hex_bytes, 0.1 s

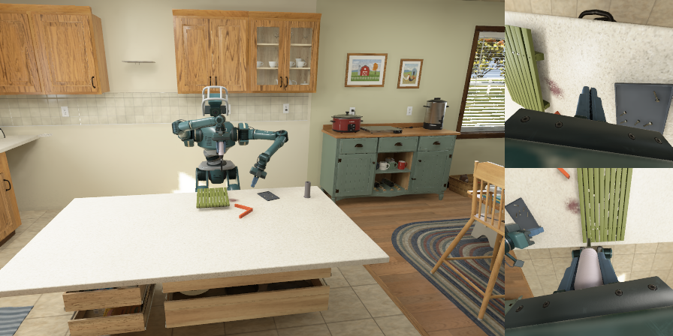R -208 490 2052, 0 100 -1, -95 0 -32, 33. L 5 740 2057, -39 91 -17, 92 40 5, 2. Base. Camera 1568, 0 29 96, 100 0 0

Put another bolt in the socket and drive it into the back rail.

800800800800800800FCB7FB7258368FF76596CFFF800800800
